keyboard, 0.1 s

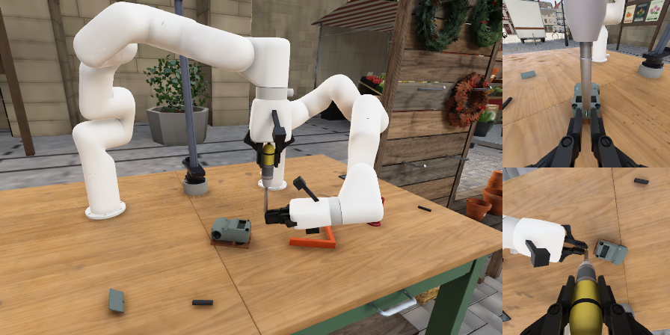R 51 213 689, 0 100 1, -99 0 -16, 31. L 75 386 689, -97 21 14, 14 0 99, 12. Camera 480, 1 33 94, 100 -3 0

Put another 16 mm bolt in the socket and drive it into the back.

R> x31 L> z12
